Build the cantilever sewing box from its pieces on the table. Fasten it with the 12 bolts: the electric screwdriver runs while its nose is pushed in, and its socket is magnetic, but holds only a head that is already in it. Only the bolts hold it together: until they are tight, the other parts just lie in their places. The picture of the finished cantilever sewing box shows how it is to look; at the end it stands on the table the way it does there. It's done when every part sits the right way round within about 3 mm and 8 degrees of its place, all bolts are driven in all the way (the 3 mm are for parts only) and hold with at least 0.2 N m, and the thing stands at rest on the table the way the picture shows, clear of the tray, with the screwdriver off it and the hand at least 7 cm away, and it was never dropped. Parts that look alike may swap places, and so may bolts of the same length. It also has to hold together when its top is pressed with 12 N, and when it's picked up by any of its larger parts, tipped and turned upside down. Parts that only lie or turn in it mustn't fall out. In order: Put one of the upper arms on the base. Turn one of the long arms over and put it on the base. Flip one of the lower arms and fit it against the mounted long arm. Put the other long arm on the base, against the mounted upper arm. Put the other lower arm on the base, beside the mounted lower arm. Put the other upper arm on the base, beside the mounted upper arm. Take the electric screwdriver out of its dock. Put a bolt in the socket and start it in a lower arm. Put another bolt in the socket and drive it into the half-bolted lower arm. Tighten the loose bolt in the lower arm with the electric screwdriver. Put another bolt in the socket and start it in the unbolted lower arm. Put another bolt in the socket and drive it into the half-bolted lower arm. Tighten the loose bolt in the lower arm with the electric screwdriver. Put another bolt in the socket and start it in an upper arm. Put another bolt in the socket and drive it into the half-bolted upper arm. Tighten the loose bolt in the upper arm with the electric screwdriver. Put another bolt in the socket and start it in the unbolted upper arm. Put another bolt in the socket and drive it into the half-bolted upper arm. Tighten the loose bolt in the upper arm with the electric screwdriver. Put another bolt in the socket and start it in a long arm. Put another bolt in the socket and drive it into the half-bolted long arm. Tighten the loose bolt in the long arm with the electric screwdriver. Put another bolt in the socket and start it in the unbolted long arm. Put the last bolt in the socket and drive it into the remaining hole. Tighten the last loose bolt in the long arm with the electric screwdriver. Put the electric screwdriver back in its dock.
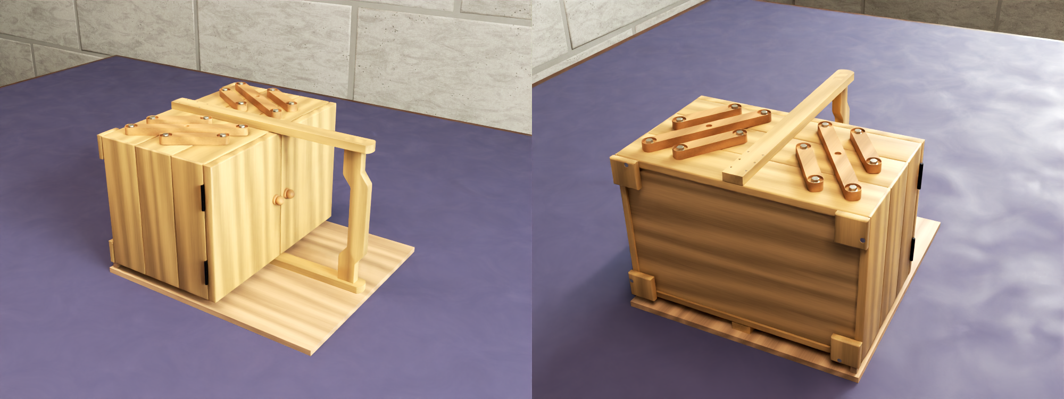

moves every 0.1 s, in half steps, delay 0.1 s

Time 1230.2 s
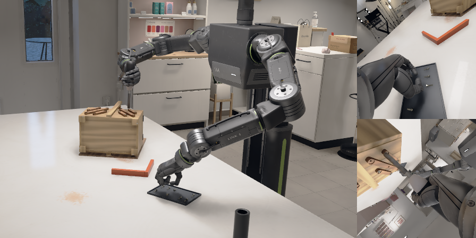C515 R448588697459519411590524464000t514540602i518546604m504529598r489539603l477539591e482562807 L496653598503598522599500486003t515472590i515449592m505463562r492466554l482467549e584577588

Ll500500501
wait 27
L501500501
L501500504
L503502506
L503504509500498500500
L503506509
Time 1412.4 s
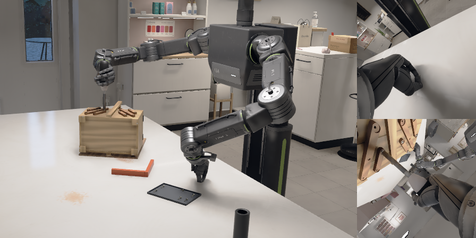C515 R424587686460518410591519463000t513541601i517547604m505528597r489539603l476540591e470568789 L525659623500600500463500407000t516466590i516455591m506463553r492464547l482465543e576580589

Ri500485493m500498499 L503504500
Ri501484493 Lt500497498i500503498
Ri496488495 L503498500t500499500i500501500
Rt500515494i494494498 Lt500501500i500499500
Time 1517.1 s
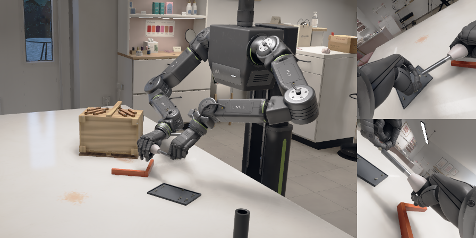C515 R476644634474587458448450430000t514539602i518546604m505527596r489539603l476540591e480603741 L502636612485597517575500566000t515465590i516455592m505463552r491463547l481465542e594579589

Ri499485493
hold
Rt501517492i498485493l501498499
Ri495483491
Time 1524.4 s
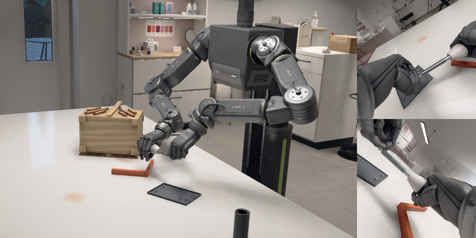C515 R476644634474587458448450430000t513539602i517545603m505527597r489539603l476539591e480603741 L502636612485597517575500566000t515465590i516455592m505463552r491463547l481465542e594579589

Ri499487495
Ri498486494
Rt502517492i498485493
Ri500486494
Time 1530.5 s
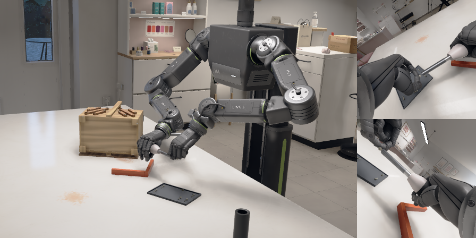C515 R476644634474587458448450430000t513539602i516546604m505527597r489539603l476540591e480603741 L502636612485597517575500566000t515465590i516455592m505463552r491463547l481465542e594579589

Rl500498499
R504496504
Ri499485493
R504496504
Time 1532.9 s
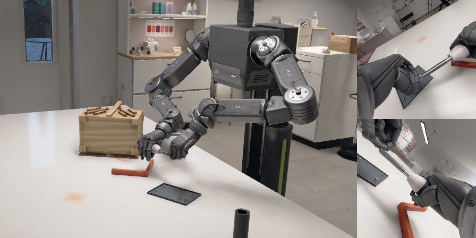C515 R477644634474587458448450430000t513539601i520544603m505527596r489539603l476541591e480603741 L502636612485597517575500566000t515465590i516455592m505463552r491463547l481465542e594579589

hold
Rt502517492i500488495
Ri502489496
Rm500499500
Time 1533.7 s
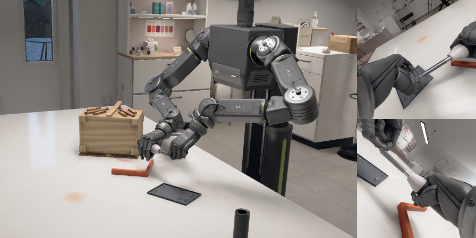C515 R477644634474587458448450430000t513539601i517545604m505527597r489539603l476539591e480603741 L502636612485597517575500566000t515465590i516455592m505463552r491463547l481465542e594579589

Ri499486494
Rt502518492i502489496
hold
Ri502488495l500499500
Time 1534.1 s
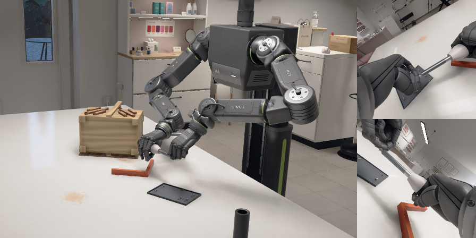C515 R477644634474587458448450430000t513539602i516546604m505527597r489539603l476539590e480603741 L502636612485597517575500566000t515465590i516455592m505463552r491463547l481465542e594579589

Rt501517492i500486494
hold
Rl501498499
Ri503488495
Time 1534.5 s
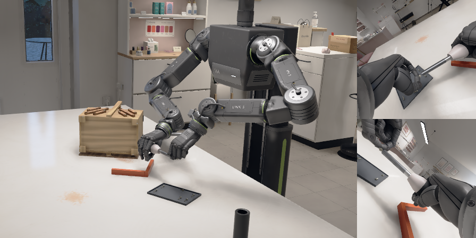C515 R477644634474587458448450430000t513539602i514546604m505527597r489539603l476540591e480603741 L502636612485597517575500566000t515465590i516455592m505463552r491463547l481465542e594579589

hold
Rl500499500
Ri500486494
hold
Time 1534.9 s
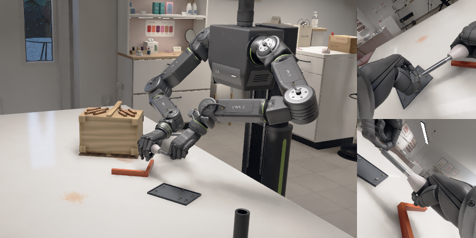C515 R477644634474587458448450430000t513540601i516546604m505527597r489539603l476540591e480603741 L502636612485597517575500566000t515465590i516455592m505463552r491463547l481465542e594579589

hold
Ri503487495
hold
Ri502486494
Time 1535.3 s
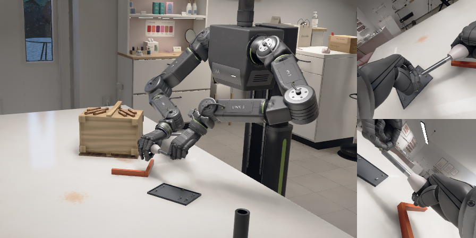C515 R477644634474587458448450430000t513540601i518546604m505527597r489539603l476540591e480603741 L502636612485597517575500566000t515465590i516455592m505463552r491463547l481465542e594579589

Rt500516493i499485493
Ri498484493l501498499
Ri497485493l501497499
hold
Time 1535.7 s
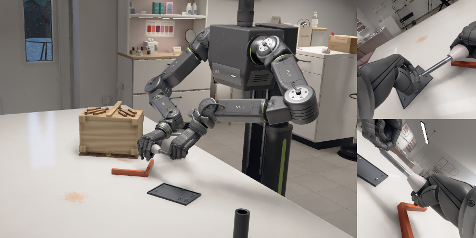C515 R477644634474587458448450430000t513539602i515546604m505527597r489539603l476540591e480603741 L502636612485597517575500566000t515465590i516455592m505463552r491463547l481465542e594579589

Ri501487495
Ri502488495l500498500
hold
Ri501486494
hold
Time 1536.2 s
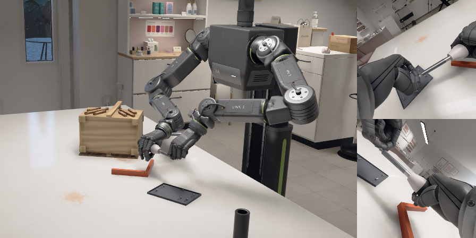C515 R477644634474587458448450430000t513539602i515546604m505527597r489539603l475540591e480603741 L502636612485597517575500566000t515465590i516455592m505463552r491463547l481465542e594579589

Ri502487494
Ri503488495
Ri502487494
Ri500486494
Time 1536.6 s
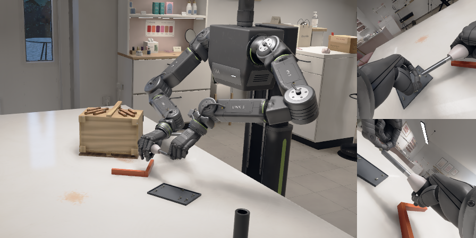C515 R477644634474587458448450430000t513539602i517546604m505527597r489539603l476540591e480603741 L502636612485597517575500566000t515465590i516455592m505463552r491463547l481465542e594579589

hold
Rl501497499
Ri494486492l502497498
Ri493486493
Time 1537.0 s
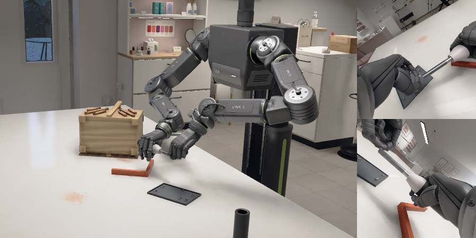C515 R477644634474587458448450430000t514539602i521543603m505526596r489539603l477540591e480603741 L502636612485597517575500566000t515465590i516455592m505463552r491463547l481465542e594579589

Ri495487494l501496499
Ri498489495l500498499
Ri498488495
Rl501498499
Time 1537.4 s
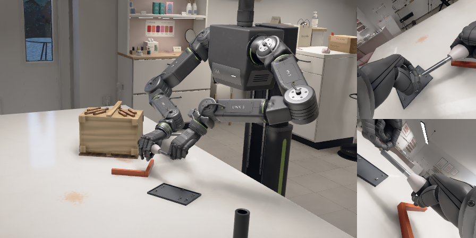C515 R477644634474587458448450430000t512539602i517545603m505527597r489539603l477539590e480603741 L502636612485597517575500566000t515465590i516455592m505463552r491463547l481465542e594579589

Rt502518492i500489495l500499500
Ri502489495
hold
Ri499487495
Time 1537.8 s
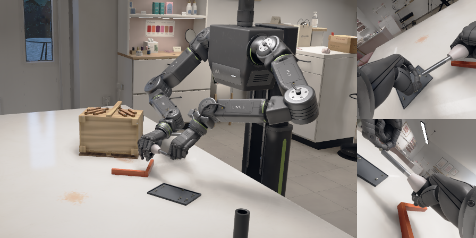C515 R477644634474587458448450430000t513539602i518545603m505527597r489539603l476539591e480603741 L502636612485597517575500566000t515465590i516455592m505463552r491463547l481465542e594579589

Ri498487494
Li504516487
Ri502488495
Ri503489496l500498499
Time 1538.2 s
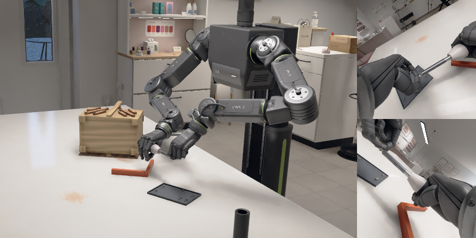C515 R477644634474587458448450430000t513539602i514546604m505527597r489539603l476539591e480603741 L502636612485597517575500566000t515465590i516455592m505463552r491463547l481465542e594579589

hold
Ri501487495m501499499
Ri500486494l500499500
Rt501517493m500498498
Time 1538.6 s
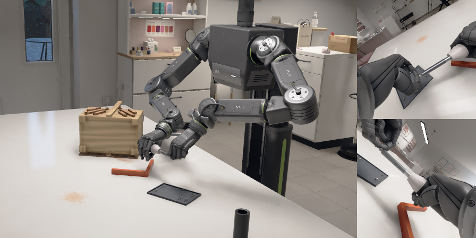C515 R477644634474587458448450430000t513540602i517546604m505527597r489539603l476539590e480603741 L502636612485597517575500566000t515465590i516455592m505463552r491463547l481465542e594579589

hold
Ri497485493m500498498l500498499
Rt501517492m500499499l500497499
Ri497486494
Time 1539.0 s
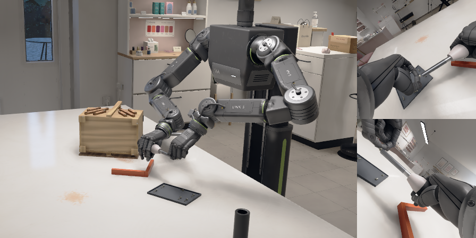C515 R477644634474587458448450430000t513539602i516546603m505527596r489539603l477540590e480603741 L502636612485597517575500566000t515465590i516455592m505463552r491463547l481465542e594579589

Rt502518492i501488496l500498500
Ri499487494
Ri496485492
Rt501517492i499485493m500499500l501497499
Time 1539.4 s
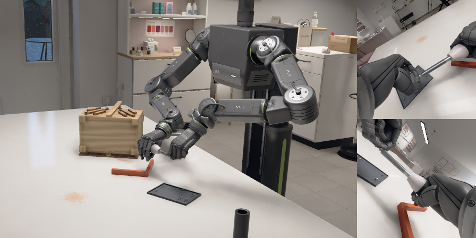C515 R477644634474587458448450430000t513539602i515546604m505527596r489539603l476540591e480603741 L502636612485597517575500566000t515465590i516455592m505463552r491463547l481465542e594579589

Ri501488495l501497499
hold
Ri502489496
Ri502488495l500498499
Rt501517492i502487495
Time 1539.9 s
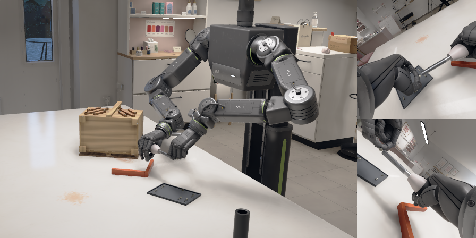C515 R477644634474587458448450430000t513539602i516547604m505527597r489539603l476539591e480603741 L502636612485597517575500566000t515465590i516455592m505463552r491463547l481465542e594579589

Ri501486494
Ri499485494
Rt500516493i498485493
hold
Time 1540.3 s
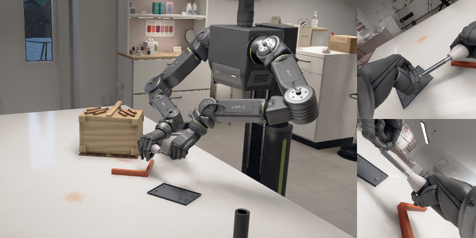C515 R477644634474587458448450430000t513539602i515546604m505527597r489539603l476539590e480603741 L502636612485597517575500566000t515465590i516455592m505463552r491463547l481465542e594579589

Ri502487495
Rt501518492i503489496l500498500
Ri502488495
Rt501517492i499486493
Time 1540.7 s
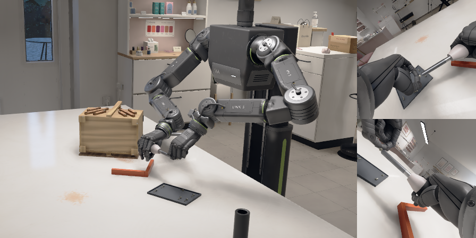C515 R477644634474587458448450430000t513539602i517546604m505527597r489539603l476540591e480603741 L502636612485597517575500566000t515465590i516455592m505463552r491463547l481465542e594579589

hold
Ri501487494
Ri503488496
hold
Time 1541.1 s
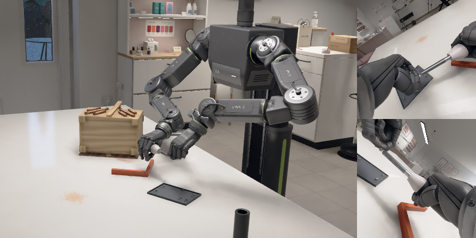C515 R477644634474587458448450430000t513539602i516547604m505527597r489539603l476540591e480603741 L502636612485597517575500566000t515465590i516455592m505463552r491463547l481465542e594579589

Rt500516493i500486494
Ri499485493
hold
Rt500517492i503488495
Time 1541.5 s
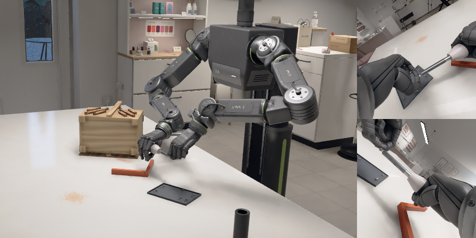C515 R477644634474587458448450430000t513539602i514546604m505527597r489539603l476540591e480603741 L502636612485597517575500566000t515465590i516455592m505463552r491463547l481465542e594579589

hold
Ri502487495
Rt500516493i499486494
hold
hold
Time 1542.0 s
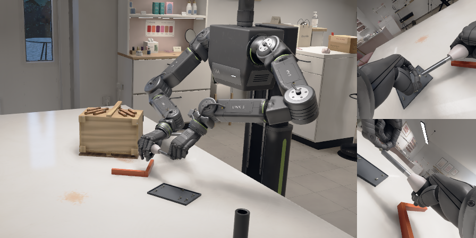C515 R477644634474587458448450430000t513539602i517546604m505527597r489539603l476539591e480603741 L502636612485597517575500566000t515465590i516455592m505463552r491463547l481465542e594579589

hold
hold
hold
hold
Rl501497499
hold
hold
hold
hold
hold
hold
hold
hold
hold
hold
Rt499517492
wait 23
Rl500498499
hold
hold
Rt500516493
hold
R500496503
hold
hold
hold
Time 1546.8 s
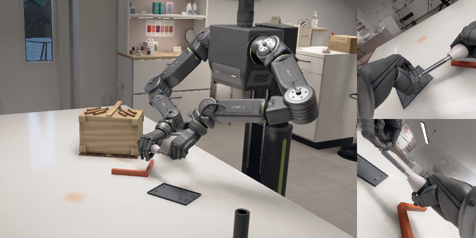C515 R477644634474587458448450430000t513539602i517546604m505527597r489539603l476539591e480603741 L502636612485597517575500566000t515465590i516455592m505463552r491463547l481465542e594579589

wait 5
R501496501
hold
R504496502
R506496500
R507496499
R507498496
R506498497
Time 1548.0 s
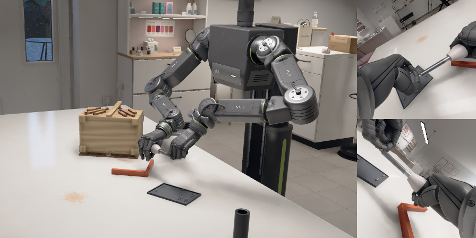C515 R477643633474587458448450430000t513539602i517546604m505527597r489539603l476539591e481603740 L502636612485597517575500566000t515465590i516455592m505463552r491463547l481465542e594579589

R506498497l499498499
R507496496
R507496496
R509496495l499498500
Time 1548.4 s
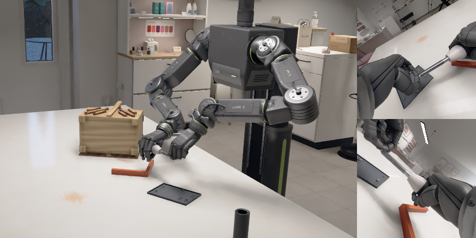C515 R478644632474587458448450430000t513539602i517546604m505527597r489539603l476540590e481603739 L502636612485598517575500566000t514465590i516455592m505463552r491463547l481465542e595579589

Lt503484488
hold
Rl500497499
hold
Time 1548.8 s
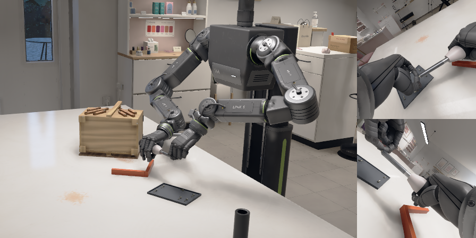C515 R478644632474587457449450430000t513539602i517546604m505527597r489539603l476540591e481604739 L502636612485598517575500566000t514465590i516455592m505463552r491463547l481465542e595578589

R503496503
hold
hold
hold
hold
hold
hold
Rl500497499
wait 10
Rm501499498
hold
hold
Rm500498499
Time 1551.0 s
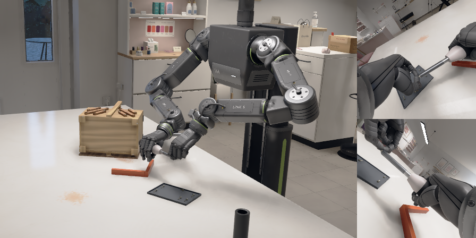C515 R478644632474587458449450430000t513539602i517546604m505527596r489539603l477539590e481604739 L502636612485598517575500566000t514465590i516455592m505463552r491463547l481465542e595579589

hold
Rl501498499
Rm500499499
Lt504484489
hold
hold
Rl500499500
hold
Rm500499500
Rl500498499
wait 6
R504496499m500499499
R506498497l499499500
R509498495
R509496495
R509496495
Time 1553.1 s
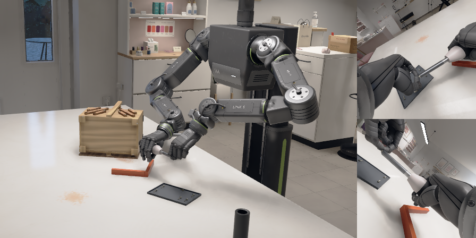C515 R479644632474587457448450430000t513539602i517546604m505527596r489539603l476540590e482604739 L502636612485598517575500566000t514465590i516455592m505463552r491463547l481465542e595578589

Re500496489
hold
hold
Li504517486
